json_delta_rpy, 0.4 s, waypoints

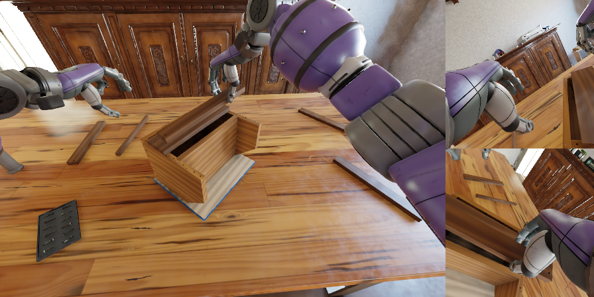R 641 102 287, 0 0 -100, 53 85 0, 30, tips 14 23 124, 23 68 125, 6 68 125, -10 43 56. L 539 352 301, 52 -13 -85, -85 0 -52, 59, tips 15 -10 124, 24 -84 125, 6 -84 125, -10 -40 66. Base. Head 11 43. Camera 181 17 516, 72 13 -68, 19 -98 0

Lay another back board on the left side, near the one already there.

{"right": {"position": {"x": -0.6, "y": -1.7, "z": 0.8}, "rotation": {"roll": 0.3, "pitch": 0.0, "yaw": 0.0}, "grip": 0.16, "thumb": {"thumb_x": 4.1, "thumb_y": 36.6, "thumb_z": -13.9}, "index": {"index_x": -2.4, "index_y": -19.7, "index_z": -6.2}, "middle": {"middle_x": -0.2, "middle_y": -16.8, "middle_z": -7.3}, "ring": {"ring_x": 0.0, "ring_y": 0.1, "ring_z": 0.0}}, "left": {"position": {"x": -0.6, "y": -1.7, "z": 0.8}, "rotation": {"roll": 0.2, "pitch": 0.0, "yaw": 0.0}, "thumb": {"thumb_x": 0.2, "thumb_y": 0.7, "thumb_z": 0.4}, "index": {"index_x": 0.0, "index_y": -0.4, "index_z": 0.3}, "middle": {"middle_x": 0.0, "middle_y": -0.1, "middle_z": 0.0}, "ring": {"ring_x": -0.1, "ring_y": -0.8, "ring_z": -0.1}}, "base": {"forward": -0.9, "left": -1.5, "turn_left": -0.1}, "head": {"pan": -0.2, "tilt": 0.0}}
